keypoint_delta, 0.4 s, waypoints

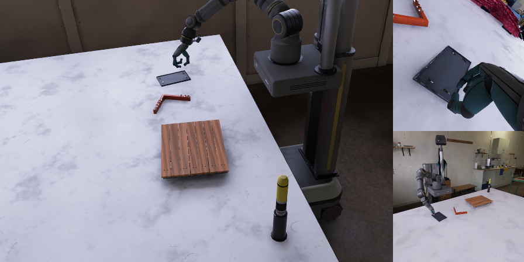R -131 1009 1900, 18 97 -17, -95 13 -29, 5, tips 15 27 90, 15 52 92, 6 36 62. Base. Camera 1802, -4 59 80, 100 6 0

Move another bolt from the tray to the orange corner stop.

R499530491505500502497501498t500500500i500500500m500500499 B500500500
